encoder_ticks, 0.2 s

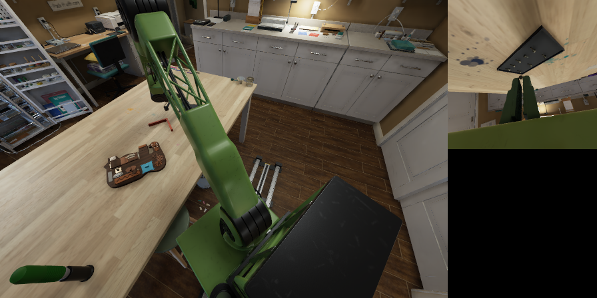R joints 6 47 104 -74 44 -43, 883 -250 63, 12 -68 -72, 99 17 1, 6. Torso joints 555. Base. Camera -3 145 710, 48 -41 -78, -65 -76 0
2118,2578,3232,1208,2544,1561,6,555,0,0,2048

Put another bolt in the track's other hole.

2107,2582,3197,1350,2586,1523,0,555,0,0,2048
